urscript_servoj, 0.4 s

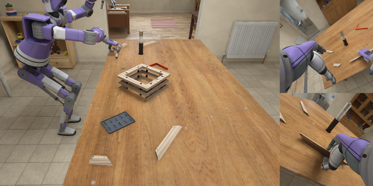R joints 115 -2 -100 91 -145 87 -80, 531 144 21, 14 -1 -99, 99 -2 14, 17, tips 17 25 106, 17 70 107, 6 44 74, -10 40 66. L joints 120 63 -29 106 78 -116 30, 468 342 365, 0 0 -100, -100 0 0, 96, tips 15 12 123, 21 -106 124, 4 -106 125, -13 -107 122. Torso joints 302. Base. Camera 727 -1441 638, 1 83 -56, 100 -1 1
servoj([1.9984, -0.0356, -1.7404, 1.5802, -2.5303, 1.5239, -1.3966]) # right
rq_move(210) # right
set_thumb([0.017, 0.025, 0.106]) # right
set_index([0.017, 0.070, 0.107]) # right
set_middle([0.006, 0.044, 0.074]) # right
set_ring([-0.010, 0.040, 0.066]) # right
servoj([2.0876, 1.0975, -0.5047, 1.8435, 1.3536, -2.0195, 0.5258]) # left
rq_move(0) # left
set_thumb([0.015, 0.012, 0.123]) # left
set_index([0.021, -0.106, 0.124]) # left
set_middle([0.004, -0.106, 0.125]) # left
set_ring([-0.013, -0.107, 0.122]) # left
set_torso([0.302])
set_base([0.000, 0.000, 0.0000])

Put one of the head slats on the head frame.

servoj([1.9735, -0.0337, -1.7160, 1.6121, -2.5542, 1.5660, -1.3992]) # right
set_index([0.017, 0.070, 0.108]) # right
set_middle([0.006, 0.044, 0.075]) # right
set_ring([-0.010, 0.040, 0.067]) # right
servoj([2.0898, 1.0968, -0.5047, 1.8425, 1.3536, -2.0212, 0.5255]) # left
